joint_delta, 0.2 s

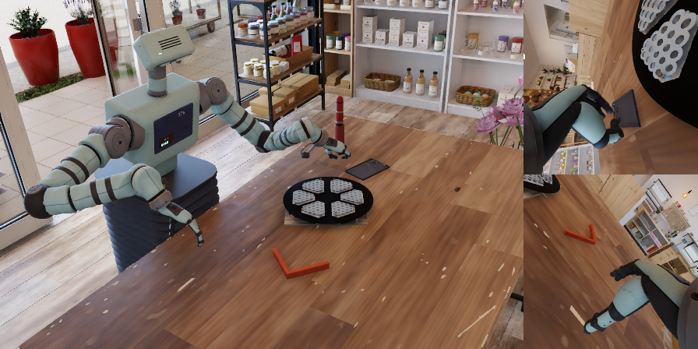R joints 19 81 -3 130 86 -81 62, 454 -319 149, 1 0 -100, 98 17 1, 81, tips 13 -11 103, 18 87 105, 3 89 105. L joints 31 32 -1 108 31 -122 55, 533 416 84, -11 52 -85, -94 -33 -9, 6, tips 15 -26 90, 15 -53 92, 6 -36 62. Torso joints 182. Base. Camera 1399 -1148 1007, -55 69 -48, 80 59 -7

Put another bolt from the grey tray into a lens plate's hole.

Rt500500500i500501499m500500500 L519473543461488483545501t500500500m500500499 B500500500
